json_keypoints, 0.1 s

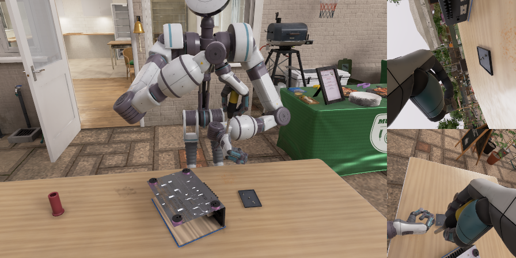R 495 28 403, -16 -16 -97, 42 88 -21, 25, tips 21 34 153, 34 78 154, 8 80 154. L 474 130 129, 49 82 -29, -87 47 -15, 0, tips 24 -51 132, 28 -66 134, 9 -54 83. Base. Camera 1485 -258 782, -90 11 -42, 13 99 -1
{"right": {"points": [514.2, 46.9, 520.0, 485.9, 8.1, 407.8, 504.6, 47.6, 398.3], "thumb": [20.8, 33.6, 152.7], "index": [33.6, 77.8, 154.2], "middle": [8.1, 79.7, 153.5]}, "left": {"points": [415.6, 31.5, 164.1, 465.6, 134.8, 127.5, 483.1, 125.4, 130.5], "thumb": [24.0, -50.6, 132.4], "index": [27.7, -66.5, 134.4], "middle": [9.0, -54.3, 83.5]}, "base": [0.0, 0.0, 0.000]}

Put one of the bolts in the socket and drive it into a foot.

{"right": {"points": [511.9, 101.0, 492.6, 487.4, 65.5, 379.6, 497.8, 93.1, 372.7], "thumb": [23.8, 65.6, 141.7], "index": [31.3, 62.0, 149.0], "middle": [7.6, 64.6, 147.4]}, "left": {"points": [402.7, 33.5, 156.0, 457.4, 136.6, 126.6, 474.4, 126.5, 129.6], "thumb": [24.3, -52.6, 131.4], "index": [28.1, -64.5, 133.3], "middle": [9.0, -54.3, 82.8]}, "base": [0.0, 0.1, 0.000]}
